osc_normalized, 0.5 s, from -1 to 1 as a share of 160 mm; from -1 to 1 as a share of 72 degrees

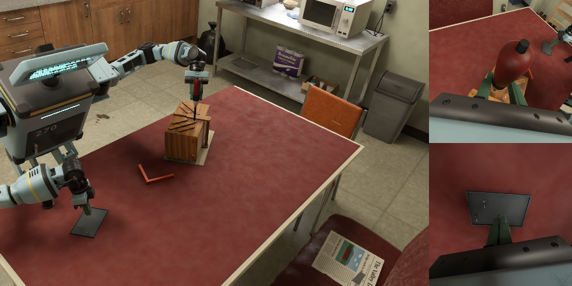R 496 -110 56, 10 10 -99, -77 63 -1, 2. L 432 533 312, 53 -51 -68, -68 -73 1, 33. Base. Camera 1483 -586 1174, -51 63 -59, 73 68 8

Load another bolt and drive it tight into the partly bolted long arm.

[0.031, 0.446, 0.194, 0.045, -0.297, 0.548, 1.00, -0.003, -0.004, -0.005, 0.000, 0.000, 0.000, 0.59, 0.000, 0.000, 0.000]
